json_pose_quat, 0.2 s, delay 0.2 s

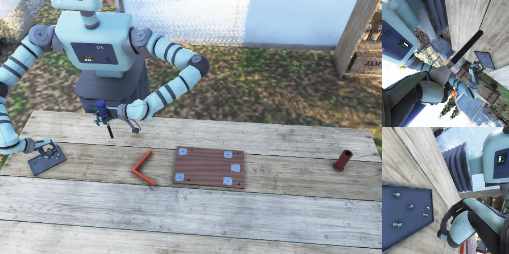R 510 -137 814, 18 43 -88, -92 39 0, 0, tips 15 33 91, 16 43 92, 6 37 56. L 485 82 1029, 62 -78 -10, 78 61 14, 0, tips 30 -55 86, 16 -29 60, 4 -28 60. Base. Camera 1201 517 1905, -63 -5 -77, -7 100 0
{"right": {"position": [0.510, -0.137, 0.814], "rotation": [0.201, -0.537, 0.808, 0.132], "gripper": 0.000, "thumb": [0.015, 0.033, 0.091], "index": [0.016, 0.043, 0.092], "middle": [0.006, 0.037, 0.056]}, "left": {"position": [0.485, 0.082, 1.029], "rotation": [0.623, 0.366, 0.646, -0.248], "gripper": 0.000, "thumb": [0.030, -0.055, 0.086], "index": [0.016, -0.029, 0.060], "middle": [0.004, -0.028, 0.060]}, "base": [0.000, 0.000, 0.000]}

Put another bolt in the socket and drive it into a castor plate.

{"right": {"position": [0.501, -0.102, 0.826], "rotation": [0.220, -0.411, 0.878, 0.106], "thumb": [0.016, 0.035, 0.090], "index": [0.017, 0.041, 0.090], "middle": [0.006, 0.037, 0.057]}, "left": {"position": [0.484, 0.082, 1.030], "rotation": [0.621, 0.367, 0.647, -0.247], "thumb": [0.028, -0.062, 0.081], "index": [0.018, -0.036, 0.043], "middle": [0.004, -0.037, 0.047]}}
